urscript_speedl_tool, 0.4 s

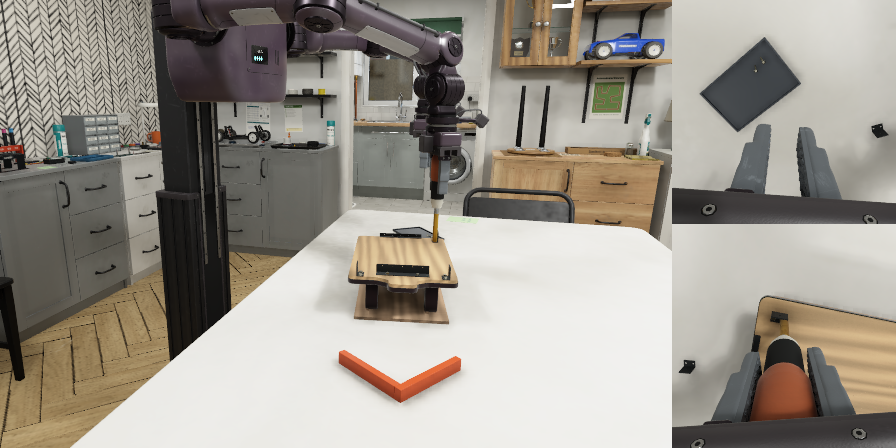R 228 183 1055, 0 100 0, 18 0 -98, 34. L 249 168 1350, 0 100 0, -41 0 -91, 20. Base. Camera 395, 0 25 97, 100 -1 0

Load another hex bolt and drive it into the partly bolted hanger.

speedl(in_tool([-0.002, 0.003, 0.000, 0.00, 0.01, 2.04]), a=5) # right
rq_move(254) # right
speedl(in_tool([0.000, 0.000, 0.000, 0.00, 0.00, 0.00]), a=5) # left
rq_move(209) # left
set_base([0.000, 0.000, 0.000])
